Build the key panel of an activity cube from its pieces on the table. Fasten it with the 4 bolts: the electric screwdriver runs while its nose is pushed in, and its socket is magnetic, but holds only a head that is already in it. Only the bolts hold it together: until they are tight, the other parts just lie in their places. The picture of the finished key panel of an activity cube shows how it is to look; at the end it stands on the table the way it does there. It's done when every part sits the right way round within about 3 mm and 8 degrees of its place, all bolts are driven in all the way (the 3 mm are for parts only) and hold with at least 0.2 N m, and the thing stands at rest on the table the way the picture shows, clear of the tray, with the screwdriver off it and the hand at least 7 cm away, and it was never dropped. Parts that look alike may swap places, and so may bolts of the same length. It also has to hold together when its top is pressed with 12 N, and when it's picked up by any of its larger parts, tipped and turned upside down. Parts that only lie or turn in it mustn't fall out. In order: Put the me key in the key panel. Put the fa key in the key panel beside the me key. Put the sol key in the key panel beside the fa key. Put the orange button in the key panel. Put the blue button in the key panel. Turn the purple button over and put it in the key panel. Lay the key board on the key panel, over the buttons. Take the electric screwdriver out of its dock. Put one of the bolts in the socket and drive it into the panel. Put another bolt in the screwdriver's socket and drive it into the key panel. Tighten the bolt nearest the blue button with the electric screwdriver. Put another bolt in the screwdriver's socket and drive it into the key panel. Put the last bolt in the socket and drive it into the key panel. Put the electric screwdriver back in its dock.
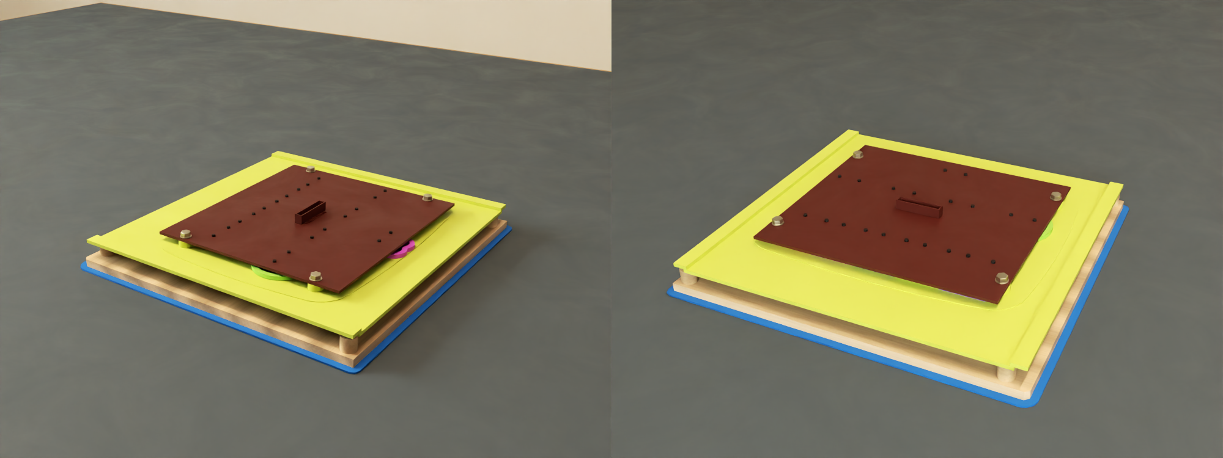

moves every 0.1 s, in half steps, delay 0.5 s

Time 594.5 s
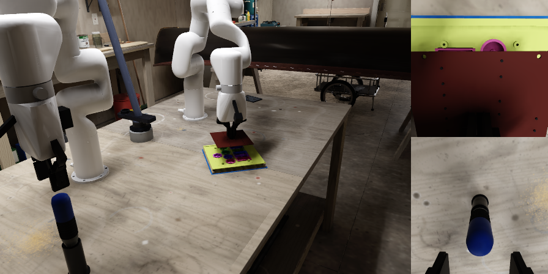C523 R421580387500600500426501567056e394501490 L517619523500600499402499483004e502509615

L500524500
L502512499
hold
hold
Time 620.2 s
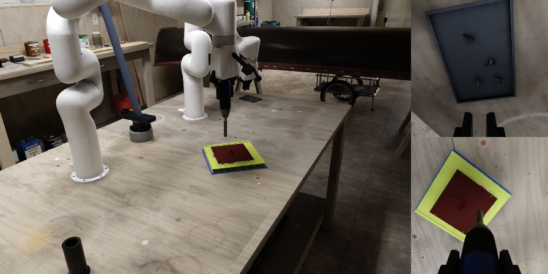C523 R513577515500600501432500427037e409502501 L553626718489597520414501448013e496503652

hold
hold
hold
hold
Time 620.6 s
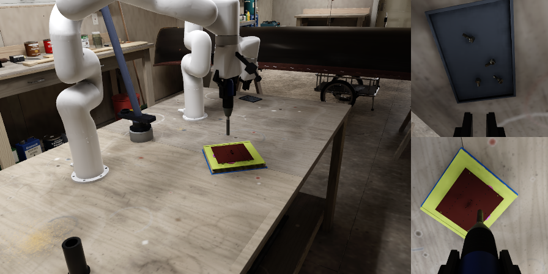C523 R514578516499600501433500425037e409503501 L553626718489597520414501448013e496503652

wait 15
L500502500500500500503
L500508500500496500500
L500516500500492500500
L502526499500488500494
L501536497500486500500
L501540497500488500500
L500532500500492500505
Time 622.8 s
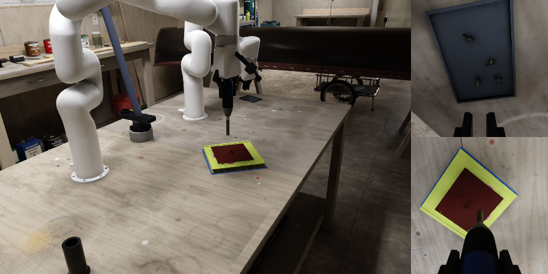C523 R514577516499600501433500426037e409503501 L553627718489597520415501448013e497503652

L500522500
L500516500500498500500
L500510500
L500506500
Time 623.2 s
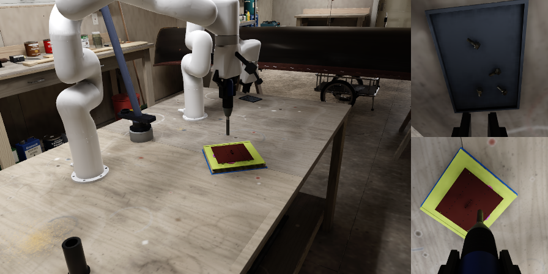C523 R514577516499600501433500426037e409503501 L553633718487597518420500441013e502506655

hold
hold
hold
hold
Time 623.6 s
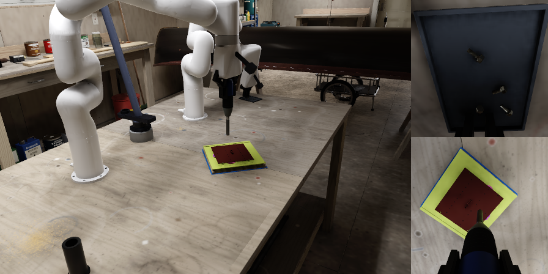C523 R514577516499600501433500426037e409503501 L553637718486597518421500438011e505507656

hold
hold
hold
hold
hold
hold
hold
L499504498
L499502498
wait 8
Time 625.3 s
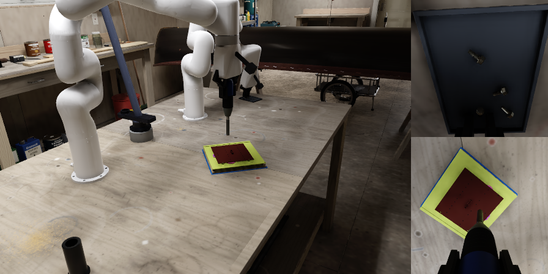C523 R514577516499600501433500426037e409503501 L553637718486597518421501438010e505507656

hold
hold
hold
L499500498
hold
L500500500
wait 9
L500500500500500500489
hold
hold
hold
hold
hold
hold
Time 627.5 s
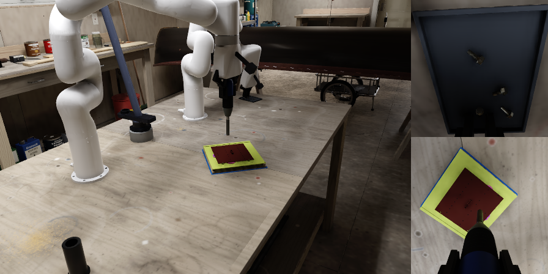C523 R514577516499600501433500426037e409503501 L553637718486597518421500438011e505507656

hold
hold
hold
hold
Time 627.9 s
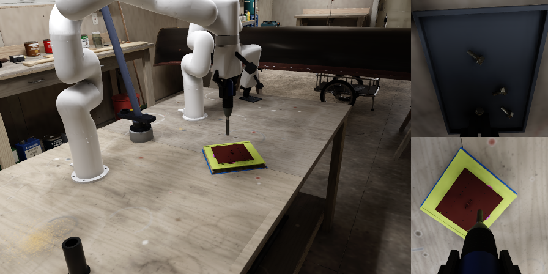C523 R514577516499600501433500426037e409503501 L553637718486597518421500438002e505507656

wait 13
L500498500
L501492497
L502484492
L503478482497502502500
L503476466492506502500
L499478443485512506500
L496484421481516511500
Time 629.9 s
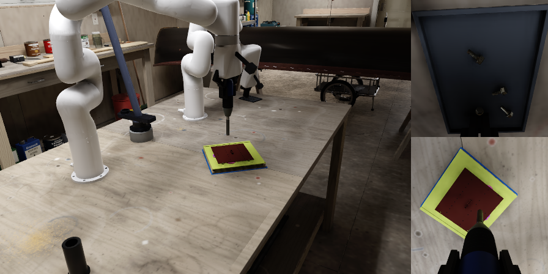C523 R514577516499600501433500426037e409503501 L553637718486597518421500438002e504506656

L497492404478520513500
L503498394473522513500
L511500396470522513500
L524496402469522511500
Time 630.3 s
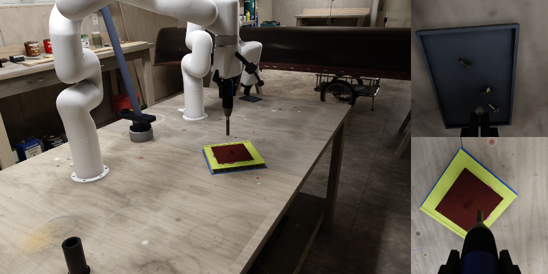C523 R514578516499600501433500426037e409503501 L553632710485598513419496442002e499504653

L536498403468522509500
L541498400470522508500
L538498399469520507500
L535498401471518506500
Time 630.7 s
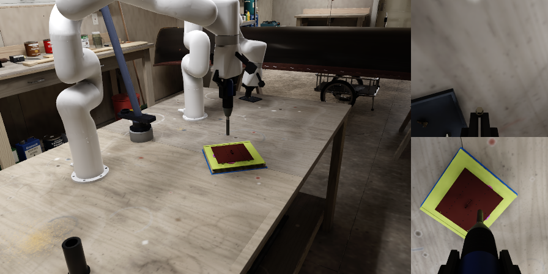C523 R514577516499600501433500426037e409503501 L554631689477597499412479458002e497503649

R500498500 L529498399473516505500
L522498399474516503500
L515496399473516502500
L508496398473516502500
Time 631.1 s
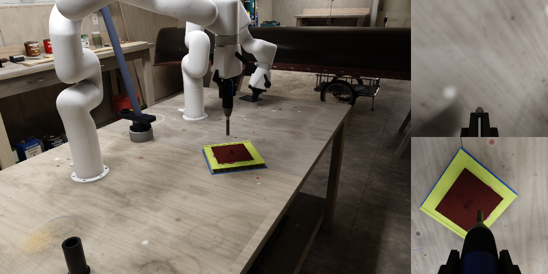C523 R514577516499600501433500426037e409503501 L561630668470594483408467478002e503505648

L502496397472514500500
R501498502 L497498395474514499500
R505498509 L489500398474512499500
R514500520 L480502394474514499500
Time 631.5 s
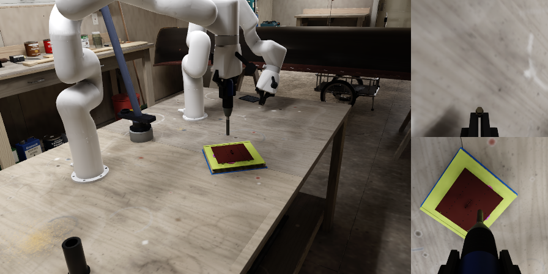C523 R514578516499600501433500426037e409503501 L566630647465588469408462497002e508506647

R523500535 L475500401473512497500
R530500547 L469498404471512498500
R535500560 L461498402470512497500
R538502566499500498500 L456496405469512495500
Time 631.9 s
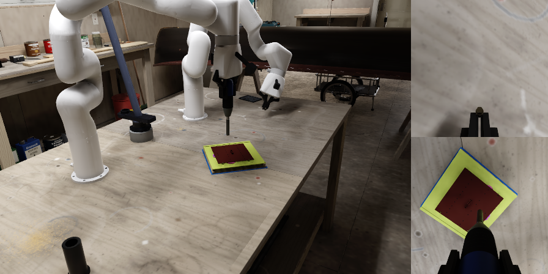C523 R514578516499600501433500426037e410503501 L565629624461581457408463514002e510507644

R545502569 L452494405466512494500
R543502570 L453494407465512492500
R543502565 L455496408465512492500
R543502565 L463498408465510492500
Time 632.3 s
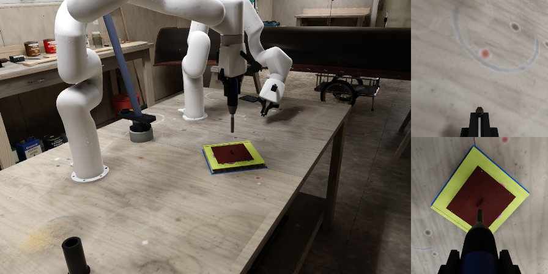C523 R520578526499600501433500426037e417505502 L559629603457572446410469530002e511507642

R541502571 L473498407465508492500
R538502566 L480500414470508492500e536520498
R538502557 L486502429478506494500
R530500543 L492504454486502496500
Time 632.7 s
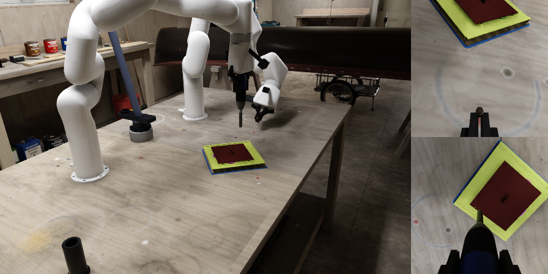C523 R529579540500600500433500426037e429511504 L549627583455560434412483545002e512508640

R519498528 L497504474
R511496519 L496504489
hold
hold
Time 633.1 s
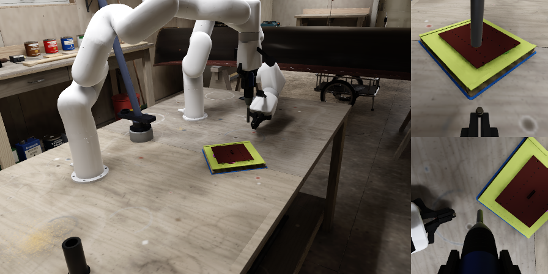C523 R538580554499600500433500426037e441520510 L544627565452547425415497553002e519511639

R502498499
hold
hold
hold
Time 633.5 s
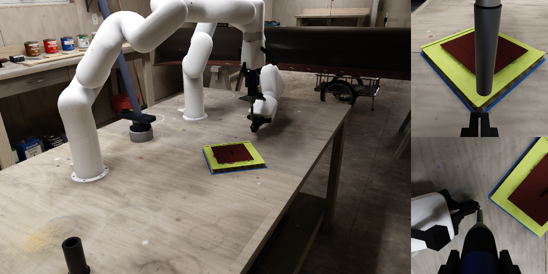C523 R540580558500600500433500426037e445524513 L543628561453545424415499553002e520513638

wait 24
R500502500
R503508501
R502518499
R502524499
R502522499
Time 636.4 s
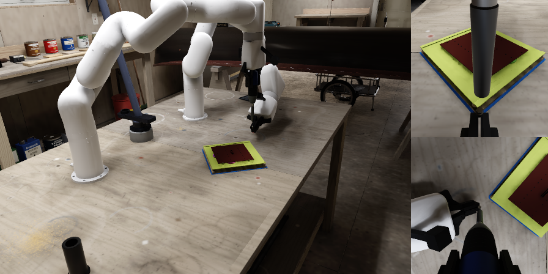C523 R541580558500600500433500426037e445524513 L543628561453545424415499553002e520512638

R502514499
R499510498
R498506501
L500498500
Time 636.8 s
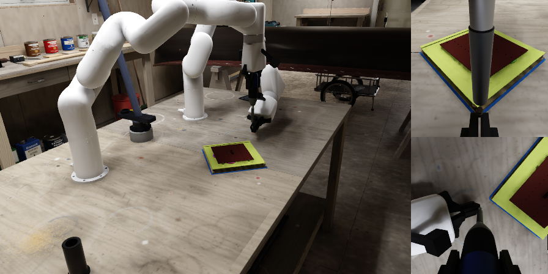C523 R541584558500600500433500426037e445524513 L543628561453545424415499553002e520512638

hold
hold
hold
hold
